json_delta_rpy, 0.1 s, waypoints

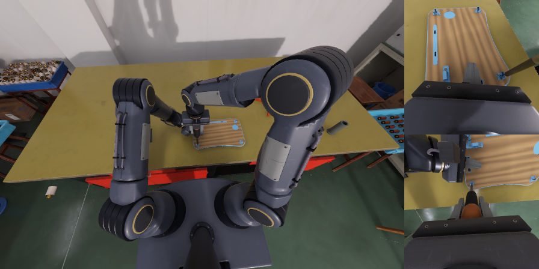R 387 -11 174, -1 0 -100, 0 -100 0, 34. L 459 -39 26, -20 -75 -64, -97 25 0, 0. Base. Camera 40 -6 718, 51 -5 -86, -9 -100 0

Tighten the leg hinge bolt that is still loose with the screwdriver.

{"right": {"position": {"x": 5.9, "y": -6.5, "z": 7.0}, "rotation": {"roll": 0.1, "pitch": -1.2, "yaw": 0.0}, "grip": 0.22}, "left": {"position": {"x": -1.3, "y": 0.8, "z": -3.8}, "rotation": {"roll": 0.2, "pitch": 0.1, "yaw": 0.2}, "grip": 0.03}, "base": {"forward": 0.0, "left": 0.6, "turn_left": 0.0}}
